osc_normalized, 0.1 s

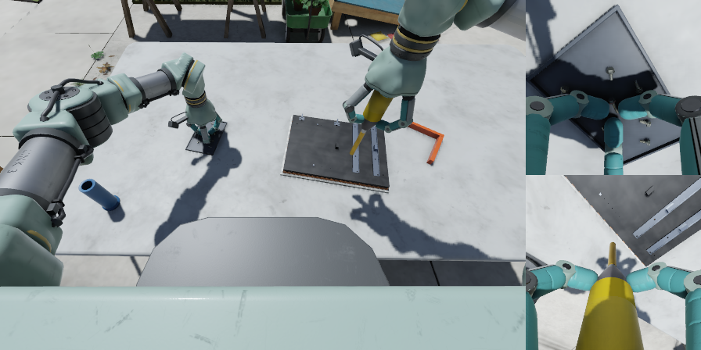R 442 -226 1013, -2 0 -100, 12 -99 -1, 28, tips 0 -24 132, 18 11 132, -18 11 132. L 614 187 767, -1 0 -100, 32 95 0, 11, tips 0 14 132, 12 -7 133, -12 -7 133. Base. Head 0 59. Camera 95 -1 1366, 52 0 -86, 0 -100 0

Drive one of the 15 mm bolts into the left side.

[0.000, 0.000, 0.000, 0.000, 0.000, 0.000, 0.82, 0.000, 0.000, 0.000, 0.000, 0.000, 0.000, 0.000, 0.000, 0.000, -0.004, -0.001, -0.008, 0.000, 0.000, 0.000, 0.84, 0.000, 0.000, 0.000, 0.000, 0.000, 0.000, 0.000, 0.000, 0.000, 0.000, 0.000, 0.000, 0.000, 0.000]
